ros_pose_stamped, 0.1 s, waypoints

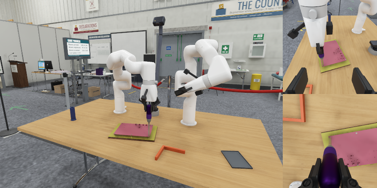R 447 154 219, 2 1 -100, 10 -100 0, 31. L 399 331 330, 0 -90 -43, -100 0 0, 80. Camera 1371 569 547, -87 -44 -23, -45 89 -1
right_pose: {position: {x: 0.4469, y: 0.1541, z: 0.2193}, orientation: {x: -0.999, y: -0.049, z: -0.008, w: 0.002}}
right_gripper: {position: 0.0314}
left_pose: {position: {x: 0.3989, y: 0.3310, z: 0.3304}, orientation: {x: 0.598, y: -0.598, z: 0.378, w: 0.376}}
left_gripper: {position: 0.0803}

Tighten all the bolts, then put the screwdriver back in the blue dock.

right_pose: {position: {x: 0.4467, y: 0.1538, z: 0.2130}, orientation: {x: -0.999, y: -0.053, z: -0.008, w: 0.005}}
right_gripper: {position: 0.0002}
left_pose: {position: {x: 0.3987, y: 0.3302, z: 0.3305}, orientation: {x: 0.602, y: -0.594, z: 0.375, w: 0.379}}
